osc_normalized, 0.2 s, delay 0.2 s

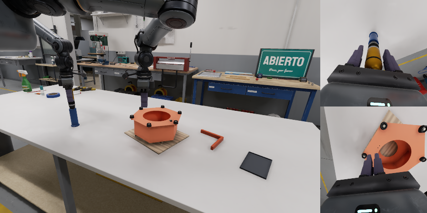R 331 -401 970, 0 0 -100, 97 25 0, 9. L 393 79 936, 0 0 -100, -77 -63 1, 58. Base. Camera -364 -656 1221, 91 23 -33, 25 -97 2

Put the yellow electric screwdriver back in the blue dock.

[0.000, 0.000, 0.000, 0.000, 0.000, 0.000, 0.80, 0.003, 0.001, 0.199, 0.000, 0.000, 0.000, -0.24, 0.000, 0.000, 0.000]
